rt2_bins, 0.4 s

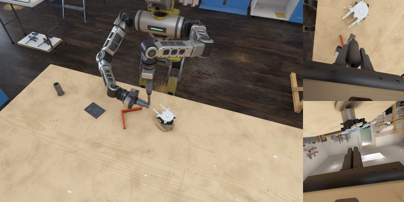R 526 83 148, 0 98 -22, -100 0 -1, 4. L 523 95 306, 1 -1 -100, 99 16 1, 32. Base. Camera 1172 332 1002, -61 -21 -76, -32 95 -1

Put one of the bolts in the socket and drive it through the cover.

0 128 128 134 128 128 128 254 128 128 128 128 128 128 204 128 128 128
